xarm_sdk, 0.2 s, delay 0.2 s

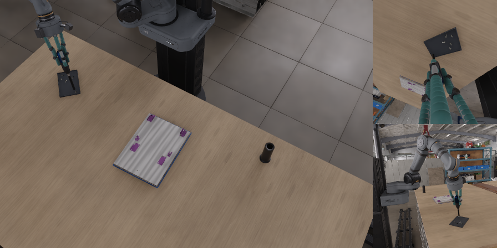R 489 -244 149, 23 35 -91, -40 -82 -41, 30. Base. Camera 1206 813 1475, -46 -27 -84, -52 85 2
arm.set_servo_cartesian([488.6, -243.9, 149.2, -155.5, -2.7, -27.7])
arm.set_gripper_position(202)
base.move(0.0, 0.0, 0.0)

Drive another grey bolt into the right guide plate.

arm.set_servo_cartesian([455.7, -275.9, 117.6, -134.5, -10.3, -28.3])
arm.set_gripper_position(65)
base.move(0.0, 0.2, 0.0)
